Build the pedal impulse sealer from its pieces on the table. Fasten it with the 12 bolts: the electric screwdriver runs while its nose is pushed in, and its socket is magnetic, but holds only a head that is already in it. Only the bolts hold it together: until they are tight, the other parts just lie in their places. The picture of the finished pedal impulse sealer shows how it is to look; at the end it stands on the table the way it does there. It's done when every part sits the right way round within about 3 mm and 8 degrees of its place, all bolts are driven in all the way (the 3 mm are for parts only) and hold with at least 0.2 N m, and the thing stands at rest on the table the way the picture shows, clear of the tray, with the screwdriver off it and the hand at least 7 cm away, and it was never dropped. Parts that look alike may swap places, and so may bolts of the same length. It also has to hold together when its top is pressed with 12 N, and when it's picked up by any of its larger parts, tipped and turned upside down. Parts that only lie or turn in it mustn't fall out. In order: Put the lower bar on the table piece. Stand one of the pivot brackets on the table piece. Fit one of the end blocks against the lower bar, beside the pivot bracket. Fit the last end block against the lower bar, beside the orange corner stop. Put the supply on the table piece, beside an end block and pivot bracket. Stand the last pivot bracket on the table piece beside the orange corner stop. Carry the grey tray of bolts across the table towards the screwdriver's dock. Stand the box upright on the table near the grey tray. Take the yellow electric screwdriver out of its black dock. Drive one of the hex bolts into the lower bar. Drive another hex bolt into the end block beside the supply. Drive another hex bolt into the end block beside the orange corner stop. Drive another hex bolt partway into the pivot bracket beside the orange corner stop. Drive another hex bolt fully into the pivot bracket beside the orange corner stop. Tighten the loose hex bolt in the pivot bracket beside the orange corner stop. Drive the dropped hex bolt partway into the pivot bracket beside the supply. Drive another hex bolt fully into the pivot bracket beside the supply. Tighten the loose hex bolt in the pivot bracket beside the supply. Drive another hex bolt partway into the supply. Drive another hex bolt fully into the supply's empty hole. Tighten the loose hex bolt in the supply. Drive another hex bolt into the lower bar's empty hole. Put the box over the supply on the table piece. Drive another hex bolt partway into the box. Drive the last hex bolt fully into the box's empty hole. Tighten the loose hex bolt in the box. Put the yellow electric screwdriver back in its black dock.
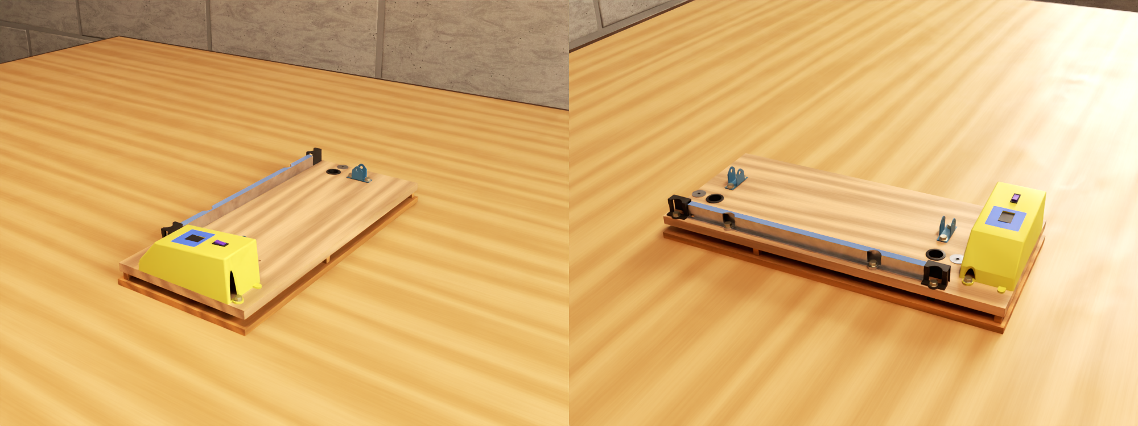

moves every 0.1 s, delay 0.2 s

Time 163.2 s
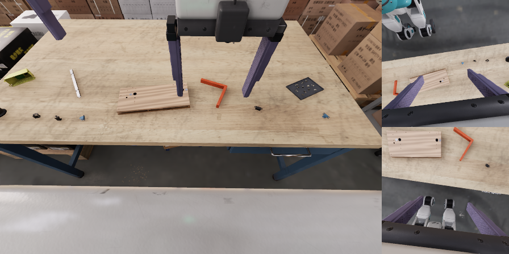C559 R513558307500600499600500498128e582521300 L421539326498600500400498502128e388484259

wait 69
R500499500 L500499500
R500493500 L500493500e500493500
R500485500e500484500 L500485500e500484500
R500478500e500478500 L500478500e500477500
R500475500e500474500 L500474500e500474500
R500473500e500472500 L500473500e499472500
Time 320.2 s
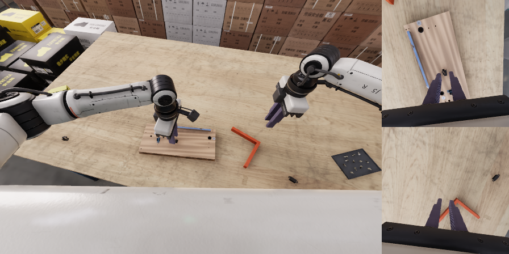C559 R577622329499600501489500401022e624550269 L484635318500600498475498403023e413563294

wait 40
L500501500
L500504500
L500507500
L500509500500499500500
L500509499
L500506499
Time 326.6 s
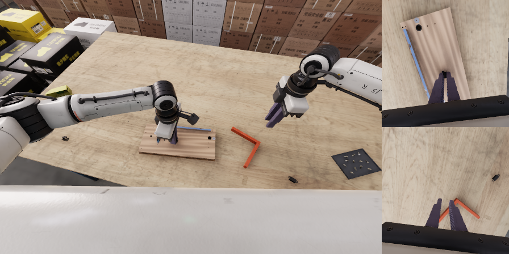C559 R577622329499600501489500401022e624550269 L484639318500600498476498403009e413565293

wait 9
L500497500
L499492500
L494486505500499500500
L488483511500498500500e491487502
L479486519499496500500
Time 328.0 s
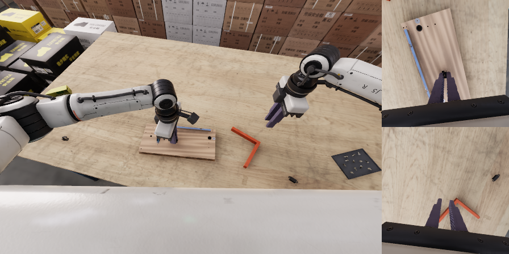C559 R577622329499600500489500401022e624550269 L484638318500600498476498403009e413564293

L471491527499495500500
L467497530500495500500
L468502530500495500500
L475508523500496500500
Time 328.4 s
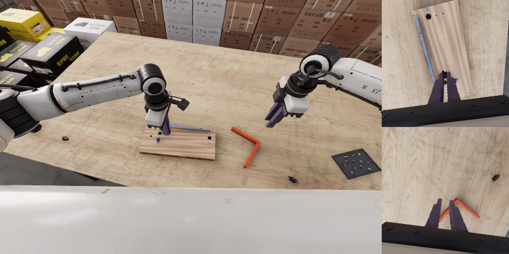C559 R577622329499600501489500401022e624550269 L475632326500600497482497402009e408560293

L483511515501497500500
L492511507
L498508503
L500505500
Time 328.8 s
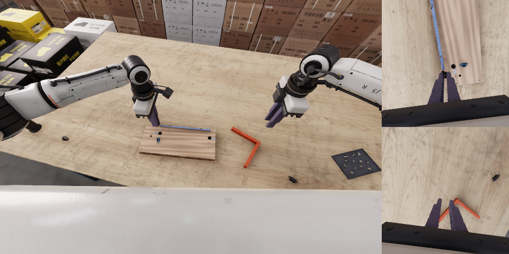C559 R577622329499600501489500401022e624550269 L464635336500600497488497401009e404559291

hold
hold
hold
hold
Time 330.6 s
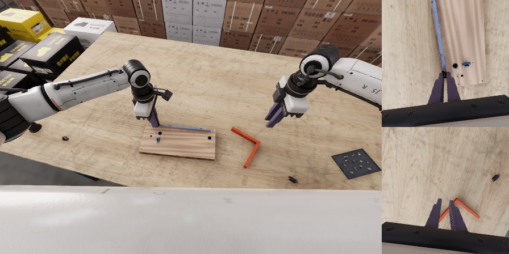C559 R577622329499600501489500401022e624550269 L463638337500600498488498401009e404560291

L502503500
L502502500
hold
hold
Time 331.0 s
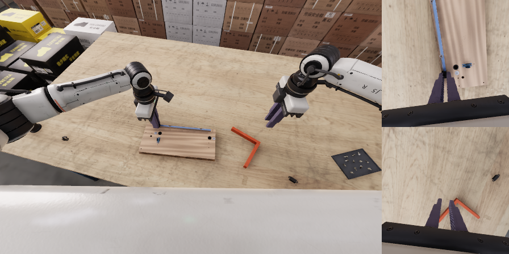C559 R577622329499600500489500401022e624550269 L464639337500600498488498401009e405561291

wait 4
L500500500500500500514
hold
hold
hold
L500499500
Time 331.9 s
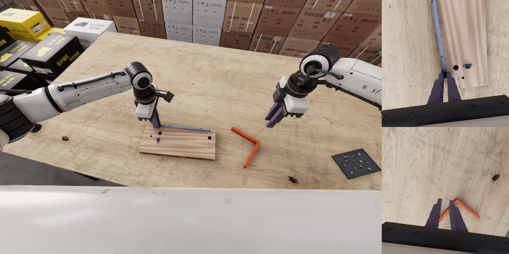C559 R577622329499600500489500401022e624550269 L464640337500600498488498401021e405561291

L500497500
L500493500
L500490500
L500489500e498492502
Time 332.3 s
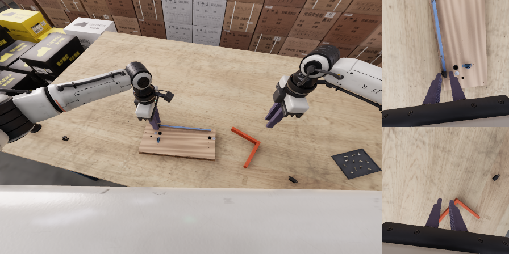C559 R577622329499600500489500401022e624550269 L464639337500600498488498401023e405561291

L500491500
L500495500
hold
hold
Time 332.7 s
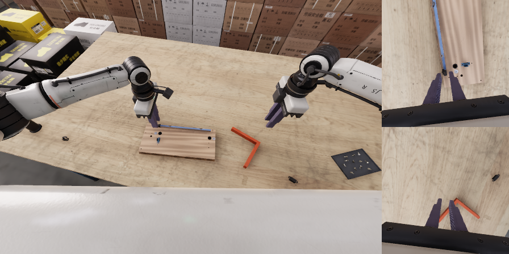C559 R577622329499600501489500401022e624550269 L464635337500600498488498401023e404559292

hold
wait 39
L500498500
L501494500
L501489500
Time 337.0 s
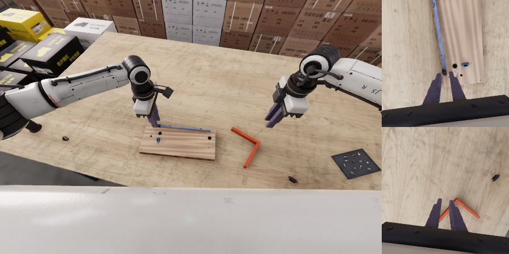C559 R577622329499600500489500401022e624550269 L464634337500600498488498401023e404559292

L500486500
L500484501
L500486500
L500490500
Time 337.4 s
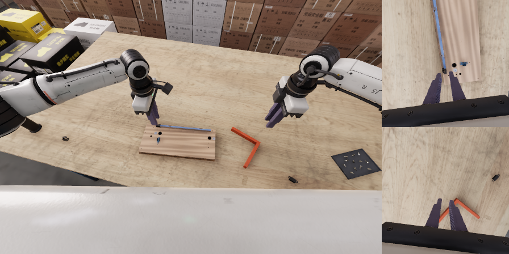C559 R577622329499600500489500401022e624550269 L464629337500600498488498401023e404557292

L499495500
hold
L500500500
hold
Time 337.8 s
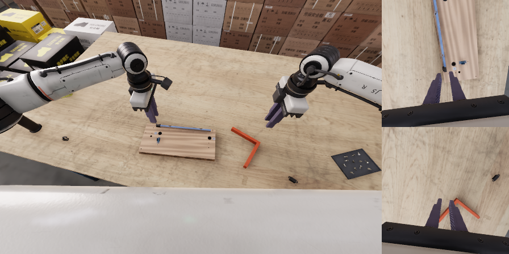C559 R577622329499600500489500401022e624550269 L464626337500600498488498401023e403555292

hold
R502500499 L502500501 B500500492
R509500494500502500500 L509500503500502500500 B500500477
R517500488500505500500 L519500505500504500500 B500500465
R518500487500505500500 L521500504500504500500 B500500464
R509500494 B500500475
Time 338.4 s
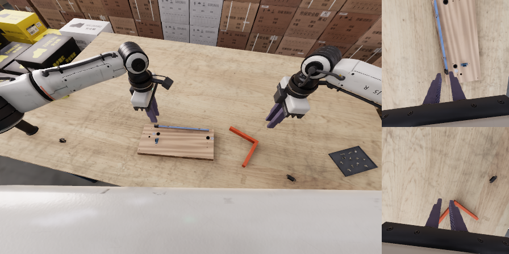C559 R579622328499600500488500401022e625550268 L466626338501600498487498401023e405556293

R494500505500498500500 L492500499500499500500
R482500512500496500500 L481500496500496500500
R483500512500496500500 L482500495500496500500
R491500507 L490500497500498500500
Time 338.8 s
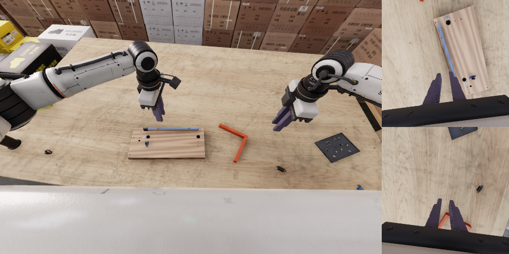C559 R582622326498600501485501401022e626549265 L469626338500600498484498401023e408556295

R497500502500499500500 L496500499500499500500
hold
hold
hold
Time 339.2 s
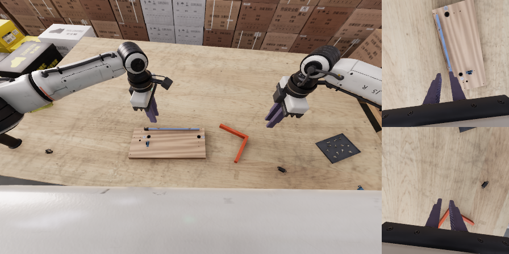C559 R578622329498600501488500401022e624550269 L464626337500600498488498401023e404556293

hold
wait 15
L497500499500498500500
L491501498499493500500
L481501496497487500500
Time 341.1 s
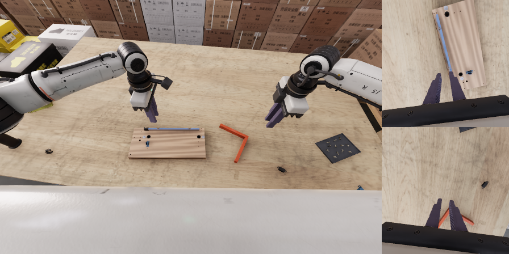C559 R578622329498600501489500401022e624550269 L464626337500600498488498401023e404556292

L469502493496481500500
L461503490496477500503
L456504489495476500500
L454504489495477501506
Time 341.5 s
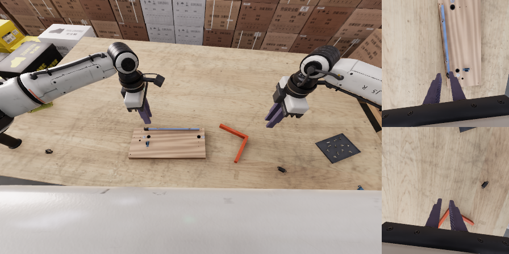C559 R577622329498600501489500401022e624550269 L456626335501600494507494400023e398556289

L454504489495479502500e476493479
L454503489496480502500
L453503489496480502500
L453504489496481502500
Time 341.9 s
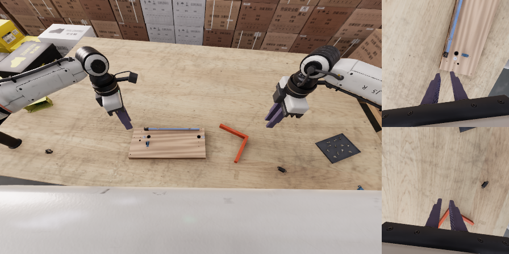C559 R578622329498600501489500401022e624550269 L436628330503599488542488410029e387555279

L454503489496482502500
L453503490496483503500
L453504489496483503500
L453503489496482503500
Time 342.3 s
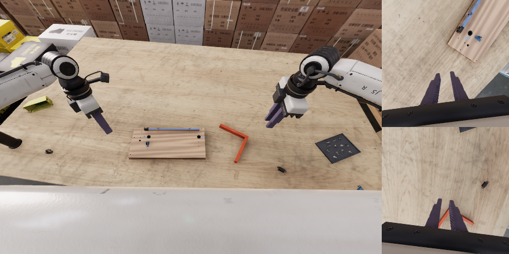C559 R578622329498600501489500401022e624550269 L415629325505598483567485427029e378553270

L454503489496482503500
L454503489495482504500
L453502489495481504500e495493493
L454502489496481505500
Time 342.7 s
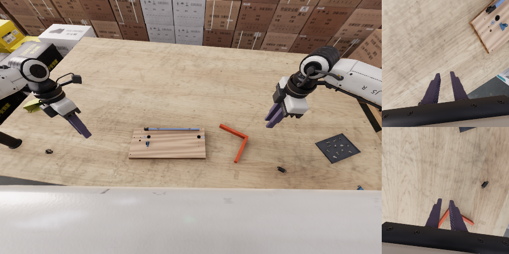C559 R578622329498600501489500401022e624550269 L394631320506597479585484449029e374551263

L453501489496480506500
L454502488495478506500
L455504489494477506500
L461506491494478507500
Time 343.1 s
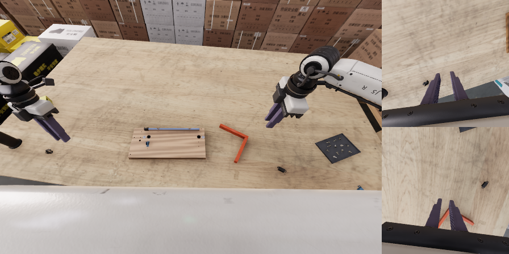C559 R578622329498600501489500401022e624550269 L373632315507596473597487478029e372549261

L470509495495482507500
L480511497497488505500e510514511
L491510498499494503500
L498507498499498501500
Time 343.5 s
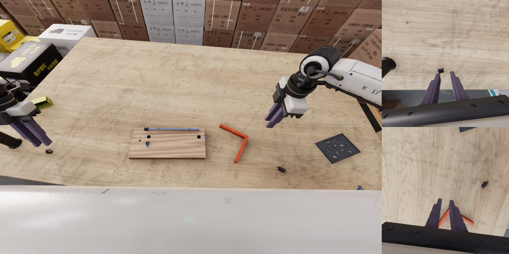C559 R578622329498600501489501401022e624550269 L356634311508594468599496512029e375551265

hold
hold
L500500501
hold
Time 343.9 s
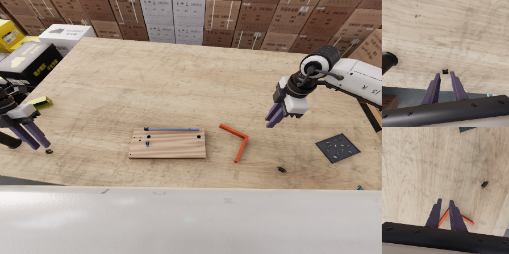C559 R577622329498600501489500401022e624550269 L353637311509594466598498518029e377554267

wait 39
L500503499
L500507499500501500500
L501512499
L501515499501501500500
